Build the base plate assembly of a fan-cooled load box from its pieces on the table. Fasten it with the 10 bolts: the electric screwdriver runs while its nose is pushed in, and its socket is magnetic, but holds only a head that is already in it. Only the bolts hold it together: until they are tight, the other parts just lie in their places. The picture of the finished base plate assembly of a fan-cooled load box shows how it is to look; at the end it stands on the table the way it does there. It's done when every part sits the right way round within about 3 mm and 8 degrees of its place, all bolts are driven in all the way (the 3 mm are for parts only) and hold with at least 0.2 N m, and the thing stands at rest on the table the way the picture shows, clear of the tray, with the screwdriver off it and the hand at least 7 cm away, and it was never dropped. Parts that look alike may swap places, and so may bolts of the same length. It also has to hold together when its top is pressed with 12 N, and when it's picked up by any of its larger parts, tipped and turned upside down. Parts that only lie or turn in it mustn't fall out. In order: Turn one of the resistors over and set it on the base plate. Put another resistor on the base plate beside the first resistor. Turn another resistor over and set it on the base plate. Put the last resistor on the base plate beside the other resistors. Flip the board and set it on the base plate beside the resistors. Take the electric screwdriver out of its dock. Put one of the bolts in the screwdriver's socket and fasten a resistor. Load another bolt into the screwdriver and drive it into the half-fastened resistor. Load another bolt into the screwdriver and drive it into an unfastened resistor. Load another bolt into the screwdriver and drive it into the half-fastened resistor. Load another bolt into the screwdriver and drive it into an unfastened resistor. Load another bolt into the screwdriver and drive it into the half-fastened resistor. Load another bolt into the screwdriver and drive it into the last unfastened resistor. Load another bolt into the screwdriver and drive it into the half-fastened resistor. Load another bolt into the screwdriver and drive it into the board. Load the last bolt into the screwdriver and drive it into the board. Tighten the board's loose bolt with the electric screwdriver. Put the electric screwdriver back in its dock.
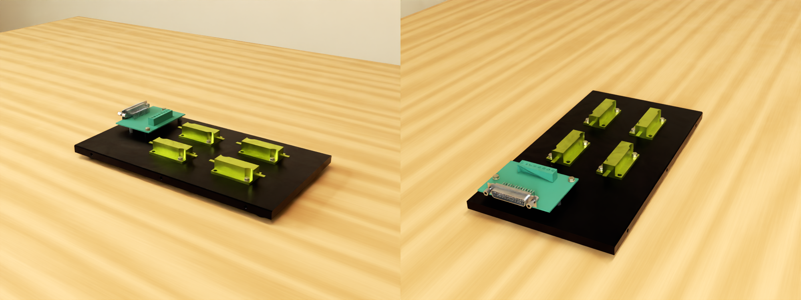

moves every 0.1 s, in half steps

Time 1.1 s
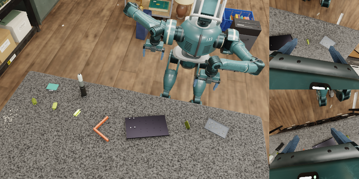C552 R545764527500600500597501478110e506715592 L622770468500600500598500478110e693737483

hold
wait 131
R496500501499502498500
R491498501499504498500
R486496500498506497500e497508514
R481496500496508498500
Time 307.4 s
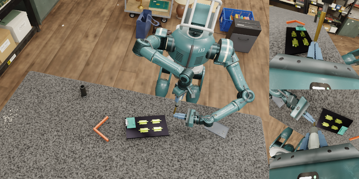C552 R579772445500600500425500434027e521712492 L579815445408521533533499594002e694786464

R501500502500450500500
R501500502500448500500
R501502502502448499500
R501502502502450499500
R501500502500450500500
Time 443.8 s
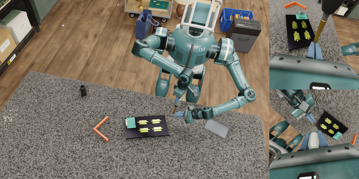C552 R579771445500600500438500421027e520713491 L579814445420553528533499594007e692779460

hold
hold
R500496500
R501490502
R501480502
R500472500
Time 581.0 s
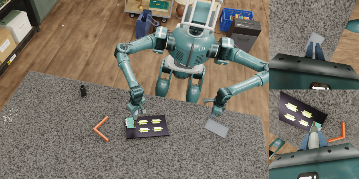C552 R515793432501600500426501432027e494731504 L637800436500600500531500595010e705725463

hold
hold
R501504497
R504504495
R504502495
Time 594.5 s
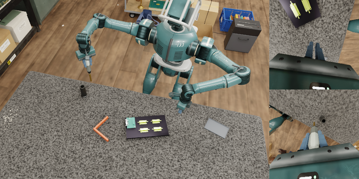C552 R436765507501600500414501448027e452729577 L587800442500600500550500587010e659725454

R429500475
R441498479
R456498484499500503500
R475498490
hold
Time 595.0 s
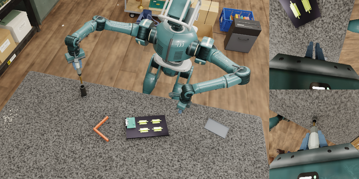C552 R422766502501600500414501448027e453727568 L587800442500600500550500587010e659725454

hold
hold
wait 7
R500502500
R499510498
R499524498
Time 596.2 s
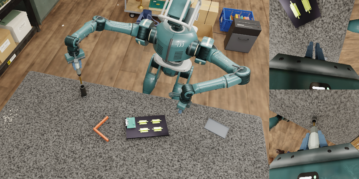C552 R422766502500600500414500448027e453728568 L587800442500600500550500587010e659725454

R497546499
R497566502
R497580502
R499582503e496520508
R502574503
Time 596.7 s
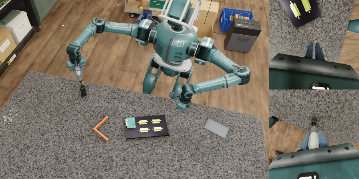C552 R421785502500600500414501449027e451733570 L587800442500600500550500587010e659725454

R504558502
R506540501
R504522499
hold
hold
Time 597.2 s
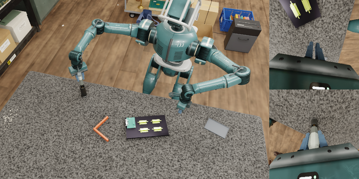C552 R422795502500600500414500448027e451736571 L587800442500600500550500587010e659725454

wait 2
R500498500
R500502500
R499506498
R499508498
R501508497
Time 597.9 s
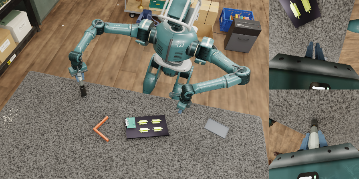C552 R422796502500600500414500448027e451737571 L587800442500600500550500587010e659725454

R499508498
R500506500
R501508502
R503508501
R500508500
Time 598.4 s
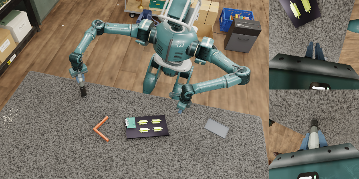C552 R422799502500600500414500449027e451737571 L587800442500600500550500587010e659725454

R500506500
R502496499
hold
hold
hold
hold
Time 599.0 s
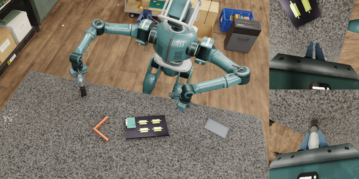C552 R422799502500600500414500448027e451737571 L587800442500600500550500587010e659725454

hold
R501498497499500498533
hold
hold
hold
hold
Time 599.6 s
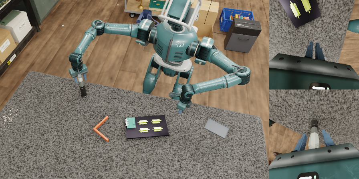C552 R422798501501600500414501448057e451737570 L587800442500600500550500587010e659725454

hold
hold
R500484500
R500462500
R498432501
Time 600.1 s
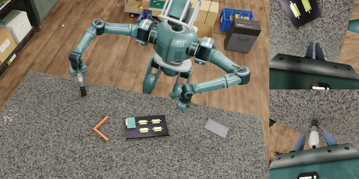C552 R422795502501600500414501449060e451736571 L587800442500600500550500587010e659725454

R498408504
R498394501
R502394499
R502414499
R498442501
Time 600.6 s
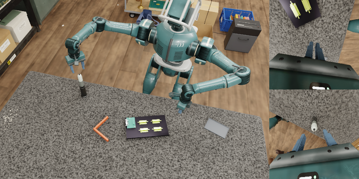C552 R422769502501600500414500448060e452729569 L587800442500600500550500587010e659725454

R497470502
hold
hold
hold
hold
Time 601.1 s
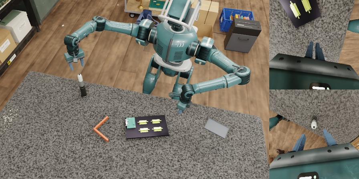C552 R421765502501600500414501448060e453728568 L587800442500600500550500587010e659725454

hold
hold
hold
hold
hold
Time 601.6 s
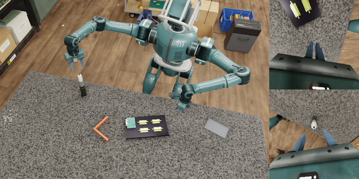C552 R421765502501600500414501448060e453728568 L587800442500600500550500587010e659725454

done
